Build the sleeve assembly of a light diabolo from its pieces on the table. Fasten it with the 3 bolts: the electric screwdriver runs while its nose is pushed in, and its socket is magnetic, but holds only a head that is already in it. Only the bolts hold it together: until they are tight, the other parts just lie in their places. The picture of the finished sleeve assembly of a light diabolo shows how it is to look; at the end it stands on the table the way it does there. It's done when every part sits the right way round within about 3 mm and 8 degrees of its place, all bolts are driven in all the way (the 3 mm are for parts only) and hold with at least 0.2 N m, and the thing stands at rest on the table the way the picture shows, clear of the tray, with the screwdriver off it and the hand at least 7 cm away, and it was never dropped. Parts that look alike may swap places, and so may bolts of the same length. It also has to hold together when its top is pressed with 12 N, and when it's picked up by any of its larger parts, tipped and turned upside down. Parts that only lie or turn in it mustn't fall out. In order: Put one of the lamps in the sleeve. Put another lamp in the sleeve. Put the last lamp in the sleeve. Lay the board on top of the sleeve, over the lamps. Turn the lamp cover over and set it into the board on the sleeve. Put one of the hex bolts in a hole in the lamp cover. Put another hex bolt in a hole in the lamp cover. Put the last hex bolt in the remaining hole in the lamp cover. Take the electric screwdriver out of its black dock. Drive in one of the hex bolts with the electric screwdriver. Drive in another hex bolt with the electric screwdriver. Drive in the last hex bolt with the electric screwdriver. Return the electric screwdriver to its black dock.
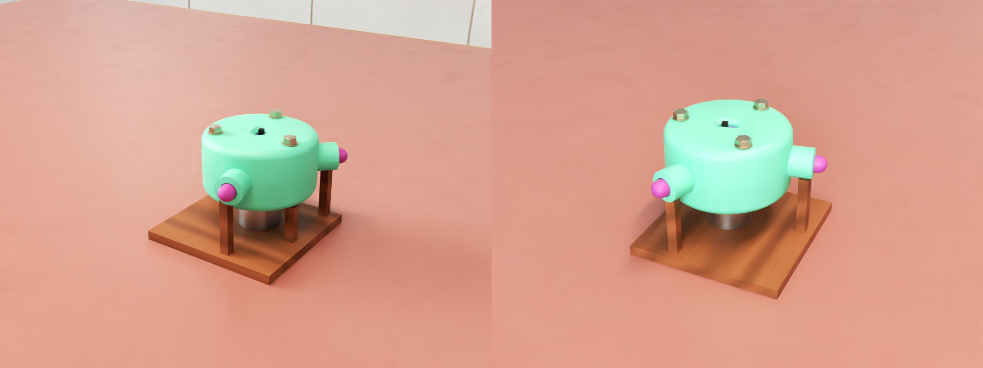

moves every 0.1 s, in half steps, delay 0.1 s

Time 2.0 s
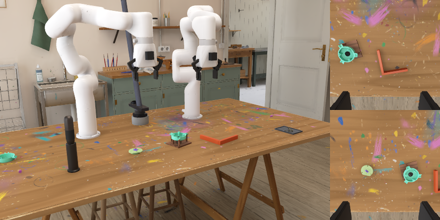C514 R476557599500600500587500549089e377495639 L547561623500600500587500549089e537494729

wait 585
L503502503500498500460
L513506512500488500460
L529514524500476500460
L548522537500462500460
L562530549501452498460
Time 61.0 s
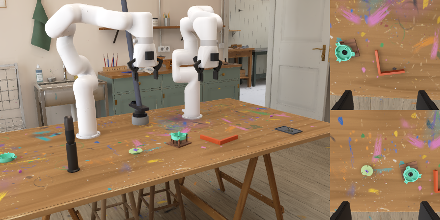C514 R476557599500600500587500549089e377495639 L551563626500600500581500559075e537494732

L575536561501440498462
L576540563501436498500
L585542570501430498500
L583542569501430498500
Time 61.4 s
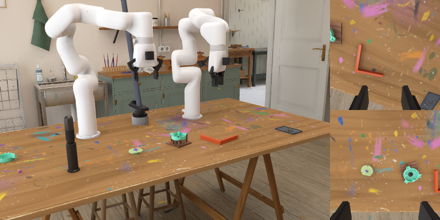C514 R476557599500600500587500549089e377495639 L564570636501600501554499584043e536495738

L586542568499430498500
L584542565499432498500
L586540566499432498500
L584534565499432496500
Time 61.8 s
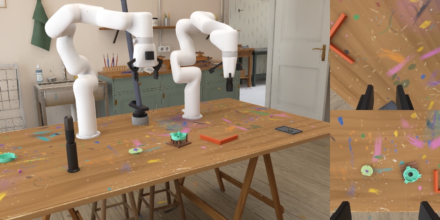C514 R476557599500600500587500549089e377495639 L582578650501600501507499600033e532496743

L585536570501430496500
L585538570499432498500
L586540568499432498500
L588542566499430496500
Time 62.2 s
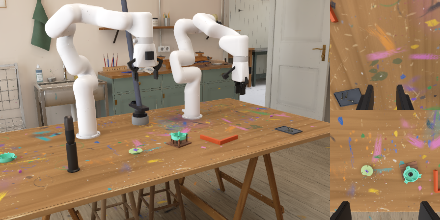C514 R476557599500600500587500549089e377495639 L599586664502600502460499592033e530496741

L587542562499432496500
L589540563499432496500
L589538565499432496500
L589540569499432496500
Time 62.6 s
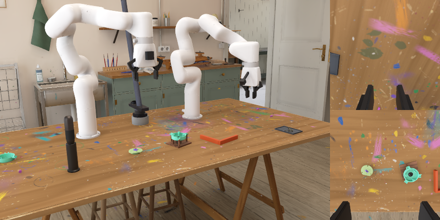C514 R476557599500600500587500549089e377495639 L619595679503600502418501557033e536494731

L588540575497432495500
L584536574497432495500
L583538571497432495500
L586542568497432495500
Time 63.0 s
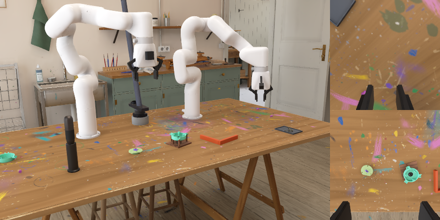C514 R476557599500600500587500549089e377495639 L637603694504600503401503510033e547494721

L584544565497434495500
L580546566497438495500
L564554556499448496500
L546556537499464496500
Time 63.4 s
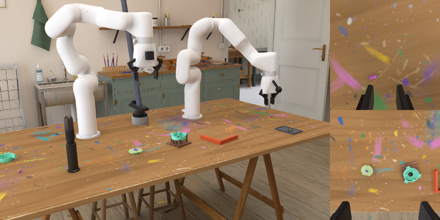C514 R476557599500600500587500549089e377495639 L652611707504600503405505469033e558497714

L528556520499480498500
L516550510499490498500
L504544499
L501536496
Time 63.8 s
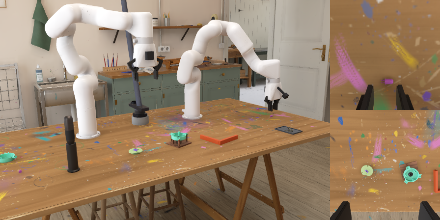C514 R476557599500600500587500549089e377495639 L658622713505600503412506452033e569503708

hold
L499506498
hold
hold
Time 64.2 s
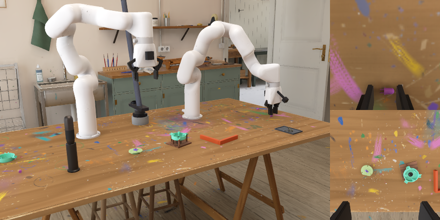C514 R476557599500600500587500549089e377495639 L659627712506600503412506452033e572504707

hold
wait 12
L501500502499500502500
L503502511498500506500
L505506520496500507500
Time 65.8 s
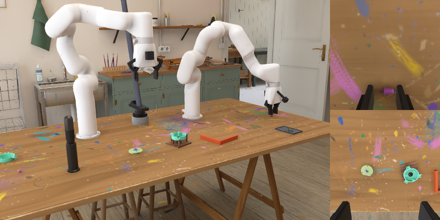C514 R476557599500600500587500549089e377495639 L659627712505600503412506452033e572504707

L505510522496498507500
L506510518496498507500
L504506509
L503504505
